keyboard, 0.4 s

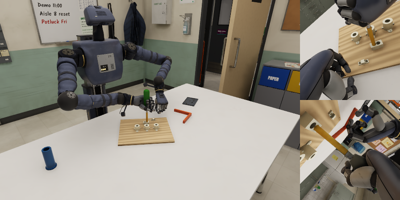R 25 484 965, 77 8 -64, 62 15 77, 0, tips 36 65 102, 19 34 73, 5 33 73, -9 29 69, -21 28 68. L 48 583 1098, -16 99 -6, -33 0 94, 4, tips 18 -33 106, 18 -61 108, 6 -44 74, -10 -40 66, -21 -39 59. Camera 624, 0 41 91, 100 0 0

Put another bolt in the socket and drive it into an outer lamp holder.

R> little 0 0 1 L> x1
